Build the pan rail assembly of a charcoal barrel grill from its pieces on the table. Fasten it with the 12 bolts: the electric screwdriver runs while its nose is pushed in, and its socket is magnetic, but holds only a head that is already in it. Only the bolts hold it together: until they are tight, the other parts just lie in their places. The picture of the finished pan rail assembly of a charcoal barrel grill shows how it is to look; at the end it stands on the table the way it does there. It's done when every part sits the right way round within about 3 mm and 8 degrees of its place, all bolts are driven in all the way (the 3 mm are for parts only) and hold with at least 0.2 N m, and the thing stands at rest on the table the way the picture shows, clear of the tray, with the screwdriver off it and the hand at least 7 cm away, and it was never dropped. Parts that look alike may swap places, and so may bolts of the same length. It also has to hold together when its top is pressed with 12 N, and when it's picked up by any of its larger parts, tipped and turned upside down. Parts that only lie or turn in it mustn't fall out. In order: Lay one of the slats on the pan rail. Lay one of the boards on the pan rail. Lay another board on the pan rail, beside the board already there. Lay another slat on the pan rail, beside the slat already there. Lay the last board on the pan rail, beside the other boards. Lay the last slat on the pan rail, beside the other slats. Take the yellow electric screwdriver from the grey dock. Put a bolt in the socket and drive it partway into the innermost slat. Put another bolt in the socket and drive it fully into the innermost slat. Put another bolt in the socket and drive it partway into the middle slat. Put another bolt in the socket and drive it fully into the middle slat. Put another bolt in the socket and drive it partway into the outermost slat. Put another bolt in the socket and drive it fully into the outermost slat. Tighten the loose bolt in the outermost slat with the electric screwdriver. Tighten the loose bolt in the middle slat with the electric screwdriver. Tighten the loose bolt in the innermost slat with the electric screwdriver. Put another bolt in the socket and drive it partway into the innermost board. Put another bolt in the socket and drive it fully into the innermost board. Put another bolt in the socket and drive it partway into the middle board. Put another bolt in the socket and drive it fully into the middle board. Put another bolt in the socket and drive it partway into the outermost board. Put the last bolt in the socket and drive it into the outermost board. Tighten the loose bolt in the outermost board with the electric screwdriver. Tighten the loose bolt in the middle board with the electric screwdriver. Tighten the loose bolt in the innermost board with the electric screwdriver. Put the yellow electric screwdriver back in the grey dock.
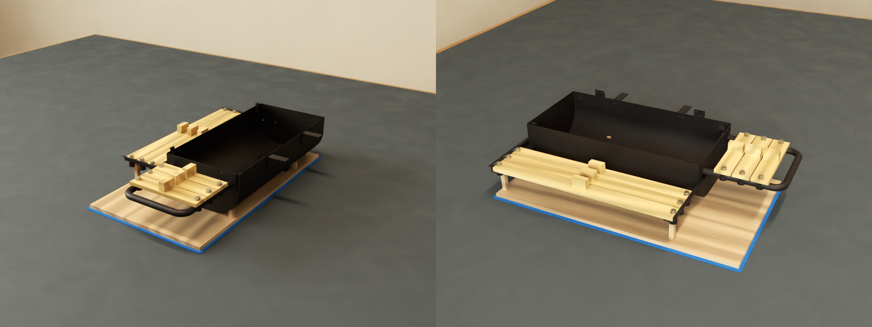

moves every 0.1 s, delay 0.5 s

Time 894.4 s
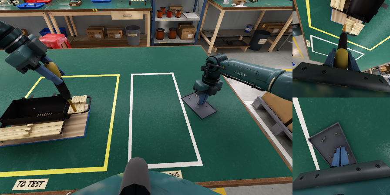C545 R569628370502600496596500527002e600557305 L432573343542590513473499596035e385559275

L500505500
hold
hold
L500505500
hold
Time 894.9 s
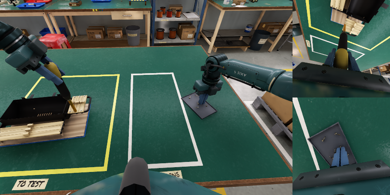C545 R569628370502600496596500527002e600557305 L432573343542590513473499596035e385559275

hold
hold
hold
Le512520506
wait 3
L500504500
